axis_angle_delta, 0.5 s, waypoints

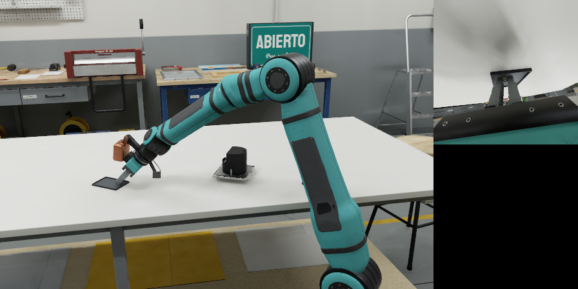R 601 652 20, 25 66 -71, -94 35 -1, 11. Camera -814 509 607, 94 -15 -32, -16 -99 -2

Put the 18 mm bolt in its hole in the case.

position: 0.0 -0.1 3.1; gripper: 0.0
